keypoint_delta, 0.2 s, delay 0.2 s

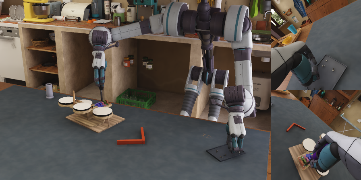R -184 595 1629, 2 100 0, -11 0 -99, 25, tips 25 35 153, 32 80 154, 9 81 154. L 428 758 1198, -3 100 -3, -4 3 100, 0, tips 24 -45 133, 27 -72 135, 8 -54 93. Base. Camera 1547, 0 37 93, 100 0 0

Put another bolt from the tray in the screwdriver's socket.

R500496500498500486501500515t499527491i498488496m499485494 L500500500t500500500i500501500m500499500 B500500500
